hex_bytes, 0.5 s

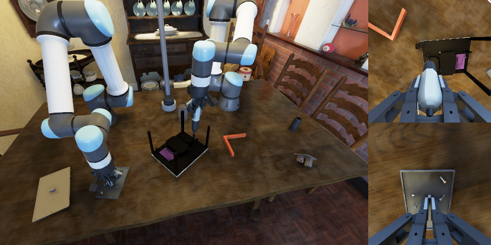R -318 657 375, -5 100 3, -100 -5 7, 5. L 56 461 603, -5 100 0, -75 -3 -67, 32. Camera 1446, 0 66 76, 100 0 0

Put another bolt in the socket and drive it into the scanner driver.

7FE80F8138787E77FEEA27FF801800800800801BC6
